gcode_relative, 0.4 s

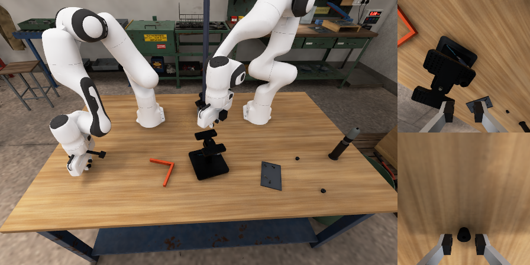R 416 -620 25, 0 0 -100, 100 1 0, 32. L 373 10 240, 1 2 -100, -71 70 1, 28. Camera 991 -105 770, -72 5 -69, 6 100 1

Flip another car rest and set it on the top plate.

T1 G91 G1 X0.0 Y0.1 Z-3.1 A0.0 B0.0 C0.0 S28.0
